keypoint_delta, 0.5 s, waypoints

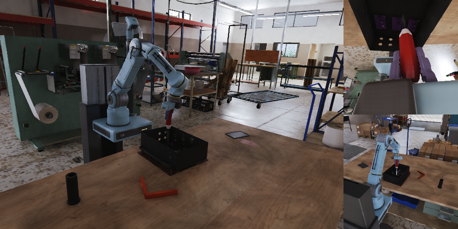R 4 334 1126, -18 98 11, -51 0 -86, 27. Base. Camera 559, 1 28 96, 100 -4 0

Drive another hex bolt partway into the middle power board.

R476499522486500477513499523 B500500500
